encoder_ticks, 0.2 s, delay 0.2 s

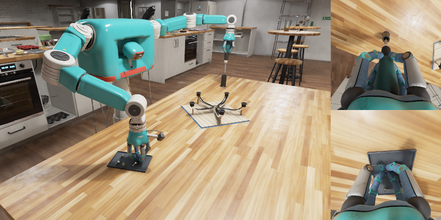R joints 56 62 -76 82 -98 65 -30, 479 -397 15, 0 0 -100, -47 -89 0, 6, tips 0 -9 123, 10 0 123, 0 11 123, -11 0 123. L joints 71 90 -74 54 -76 89 -38, 419 694 272, 0 0 -100, 95 -30 0, 25, tips 0 17 123, 16 0 122, 0 -22 122, -23 0 123. Torso joints 457. Base. Camera 930 -890 512, -51 76 -41, 83 56 0
2680,2754,1185,2977,931,2788,1702,6,0,-9,123,10,0,123,0,11,123,-11,0,123,2854,3076,1203,2659,1181,3065,1614,25,0,17,123,16,0,122,0,-22,122,-23,0,123,457,0,0,2048

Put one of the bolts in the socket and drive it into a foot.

2679,2753,1185,2976,931,2786,1702,0,0,-6,122,4,0,120,-1,5,121,-4,0,120,2856,3077,1203,2660,1180,3067,1615,11,-1,-3,111,-11,-1,103,-5,9,103,11,-1,100,457,0,0,2048
